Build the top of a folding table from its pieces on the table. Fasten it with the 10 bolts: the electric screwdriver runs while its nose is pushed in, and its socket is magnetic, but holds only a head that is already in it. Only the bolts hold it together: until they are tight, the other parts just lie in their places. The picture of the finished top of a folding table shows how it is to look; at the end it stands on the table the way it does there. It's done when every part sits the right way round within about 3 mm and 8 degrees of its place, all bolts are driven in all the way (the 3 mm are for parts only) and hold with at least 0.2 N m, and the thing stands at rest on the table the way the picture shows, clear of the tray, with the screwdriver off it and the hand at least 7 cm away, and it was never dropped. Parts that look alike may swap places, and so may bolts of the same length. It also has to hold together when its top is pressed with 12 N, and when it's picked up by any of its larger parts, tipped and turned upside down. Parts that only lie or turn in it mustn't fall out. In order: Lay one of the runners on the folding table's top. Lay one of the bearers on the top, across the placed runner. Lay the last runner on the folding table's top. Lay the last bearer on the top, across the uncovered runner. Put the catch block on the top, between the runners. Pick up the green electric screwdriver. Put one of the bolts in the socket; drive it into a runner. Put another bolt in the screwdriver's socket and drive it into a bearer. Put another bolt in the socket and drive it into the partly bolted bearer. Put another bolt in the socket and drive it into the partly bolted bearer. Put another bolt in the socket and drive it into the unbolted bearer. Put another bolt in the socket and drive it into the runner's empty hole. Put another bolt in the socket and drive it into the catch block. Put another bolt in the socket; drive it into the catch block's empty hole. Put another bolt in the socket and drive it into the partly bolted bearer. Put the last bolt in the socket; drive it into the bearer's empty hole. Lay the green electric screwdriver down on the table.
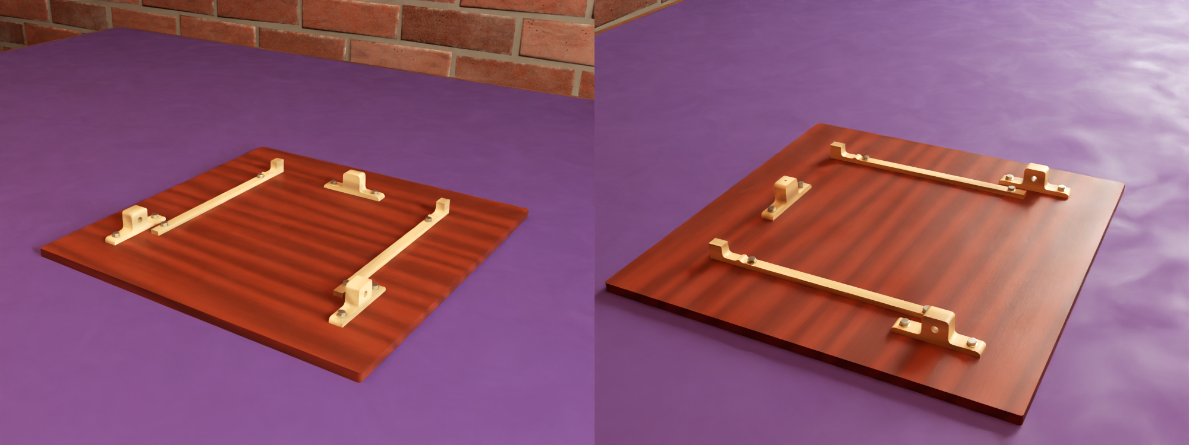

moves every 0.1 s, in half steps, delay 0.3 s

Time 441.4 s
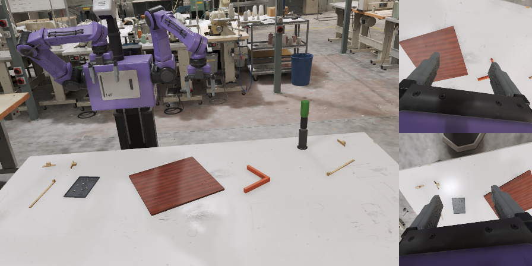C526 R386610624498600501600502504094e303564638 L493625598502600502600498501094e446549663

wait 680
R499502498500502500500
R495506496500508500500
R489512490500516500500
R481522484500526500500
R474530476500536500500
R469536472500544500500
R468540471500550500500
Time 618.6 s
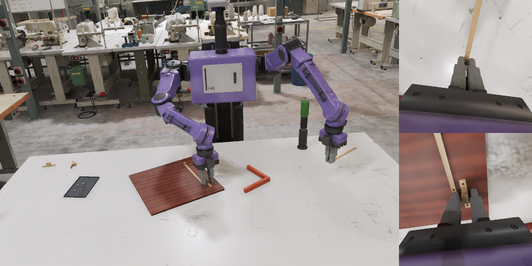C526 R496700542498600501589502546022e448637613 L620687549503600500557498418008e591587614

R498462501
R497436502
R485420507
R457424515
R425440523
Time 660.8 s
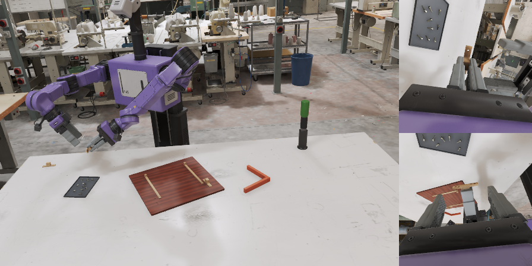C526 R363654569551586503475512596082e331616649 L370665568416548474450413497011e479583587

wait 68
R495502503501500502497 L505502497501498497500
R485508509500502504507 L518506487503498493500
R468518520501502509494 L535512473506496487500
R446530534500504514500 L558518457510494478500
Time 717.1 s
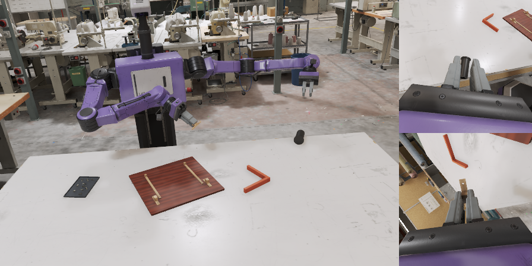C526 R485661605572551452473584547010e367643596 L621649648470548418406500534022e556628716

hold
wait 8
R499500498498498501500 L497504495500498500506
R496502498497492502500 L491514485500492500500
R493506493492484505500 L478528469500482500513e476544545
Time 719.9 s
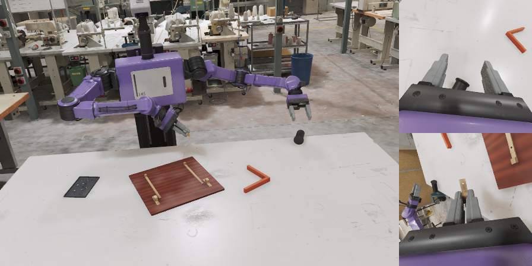C526 R474670597577564494436574479010e349627595 L608668617500548412400500500062e547646724

R478516483480452517500 Le502494503
R477516481480452517500
R477516481480452517500
R475518483480454517500
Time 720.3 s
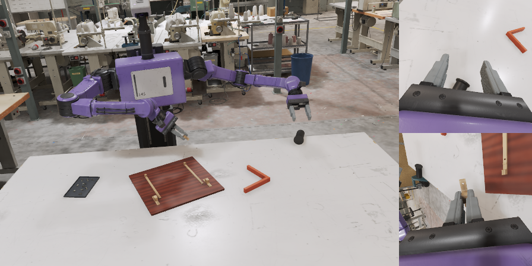C526 R470673594570571505438565456010e349623595 L608668617500548412400500500062e547647724

R474518481480454517500
R474518481480454517500
R474516481480454517500
R476516480480454517500
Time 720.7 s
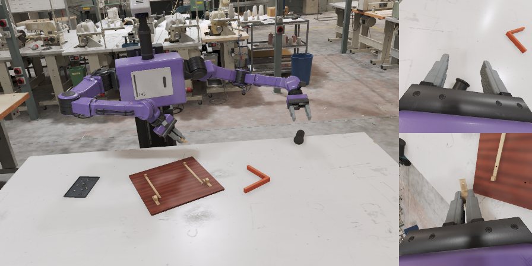C526 R466676590561578514446553435010e352621594 L608668617500548412400500500062e548646724

R476516480480452517500
R476518480480452517500
R475516478480454517500
R475518478480454517500
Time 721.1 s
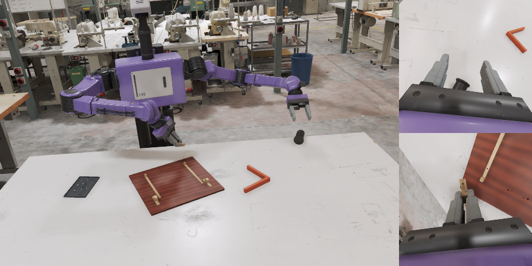C526 R462678587549585519460541418010e355618593 L608668617500548412400500500062e548646724

R474516476480454517500
R475518478480454517500
R475516475480454517500
R475516475480454517500
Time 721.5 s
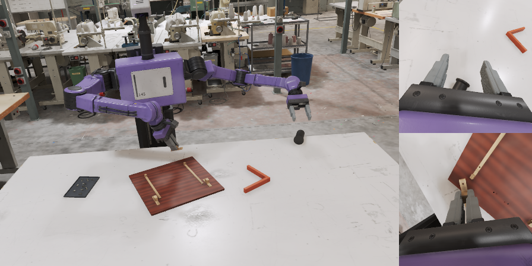C526 R457681582534592520482528406010e360615593 L608668617500548412400500500062e548646724

R474514476480454517500
R474514476480454517500
R474514476480454517500
R473514475479454515500
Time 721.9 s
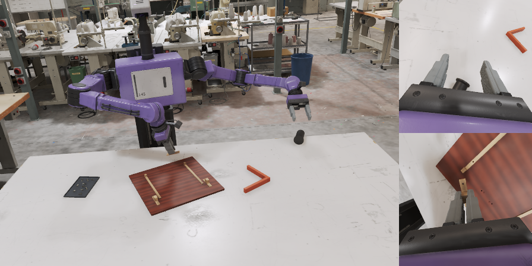C526 R454683579523596518502518402010e364612593 L608668617500548412400500500062e548646724

R474514476480454517500
R475516475480456517500
R479518478482460516500
R483530480484466512500
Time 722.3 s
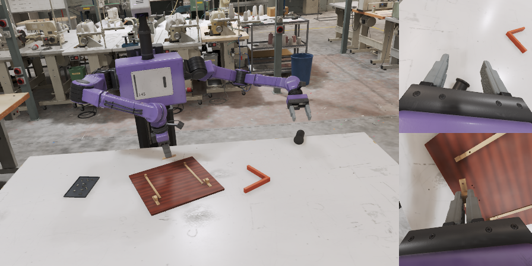C526 R450685574509599510528508404010e368609593 L608668617500548412400500500062e548646724

R486546485489474509500
R491556489
R494556494497492502500
R498542497
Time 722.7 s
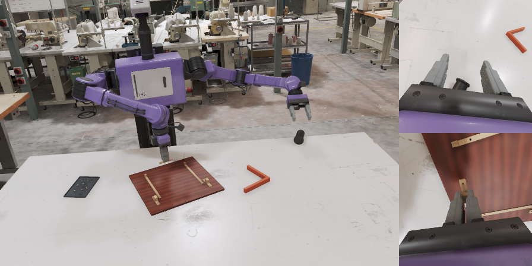C526 R448689571502600504543503410010e371607593 L608668617500548412400500500062e548646724

R499524498
hold
hold
hold
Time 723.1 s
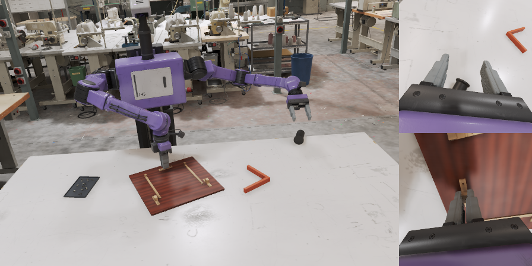C526 R447696570500600503546502411010e372611593 L608668617500548412400500500062e548646724

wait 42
R500504500
R501510502
R501512502
R500512500498500501500
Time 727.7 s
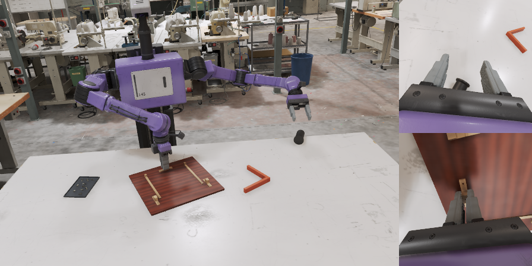C526 R447697570501600502546502411010e372611593 L608668617500548412400500500062e548646724

R500508500
hold
R500502500
hold
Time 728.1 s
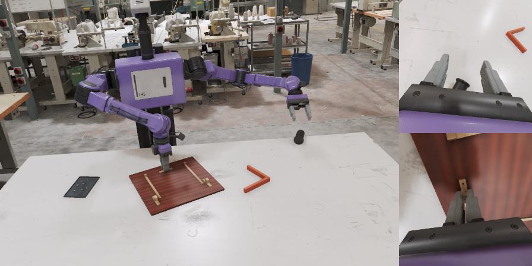C526 R447699570500600502546502411010e373612593 L608668617500548412400500500062e548646724

R500502500
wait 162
R500502500500500500515
R500502500500500500512
L497498499
R500496500 L488492496
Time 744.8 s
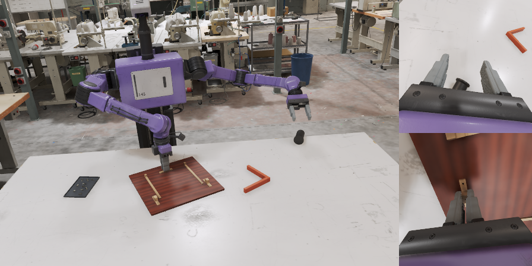C526 R447699570500600502546502411025e373612593 L608668617500548412400500500062e548646724

R500492500 L474484493
R500484500 L449474482503502498500
R500478500 L426470475508506495500
R500472500 L411476470520512490500
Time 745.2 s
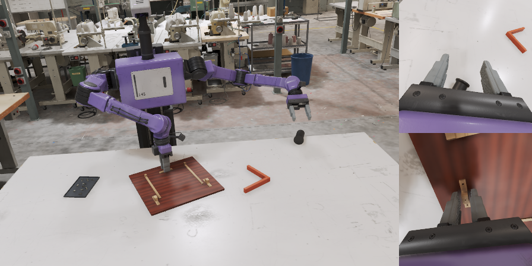C526 R447699570500600502546502411022e373612593 L607667617500548412400500500062e547646725

R500466500 L408490470528518485500
R500460500 L412504472533522482500
R498452501 L419512472536524478500
R492448505 L423516475537526477500
